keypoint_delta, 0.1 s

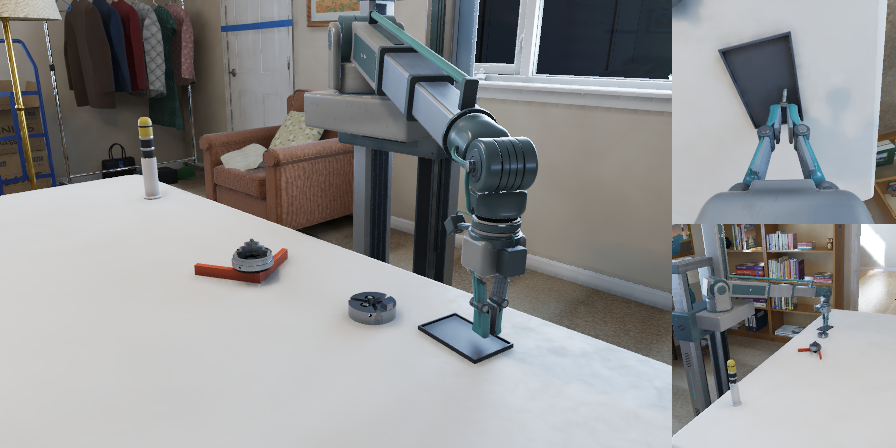R 213 374 692, 1 100 0, 91 -1 41, 7. Base. Camera 405, 0 31 95, 100 0 0

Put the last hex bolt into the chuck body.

R473488509533499499524495497
